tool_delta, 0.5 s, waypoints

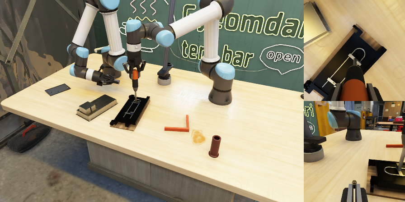R -237 709 1340, 97 24 -10, -10 0 -100, 2. L -98 582 1183, -1 100 1, 91 1 42, 35. Camera 811, 0 54 84, 100 0 0

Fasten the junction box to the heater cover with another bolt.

R500500500500500500499 L502501461500499500490
